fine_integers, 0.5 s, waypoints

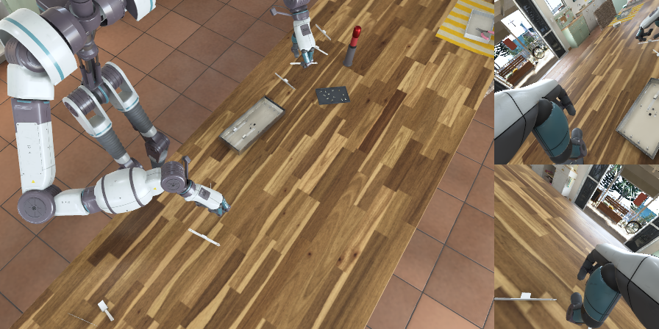R 643 -142 70, 0 1 -100, 96 27 0, 17, tips 24 32 133, 26 84 135, 9 55 93. L 603 520 283, 0 0 -100, -87 50 0, 17, tips 24 -32 134, 25 -85 135, 8 -54 93. Base. Camera 1118 -587 1469, -30 42 -86, 82 58 0
64265,-14154,7042,-18974,-24981,-83,1743,2430,3168,13311,2582,8447,13468,859,5457,9297,60296,52005,28287,15756,-27162,-18,1733,2402,-3197,13352,2535,-8497,13496,829,-5443,9282,0,0,0

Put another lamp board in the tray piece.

66940,-23750,4833,-20932,-23665,234,1754,2432,3145,13314,2581,8462,13475,859,5388,9341,60272,51995,28217,15744,-27155,-45,1788,2384,-3169,13347,2521,-8508,13499,829,-5445,9294,0,-8,-1
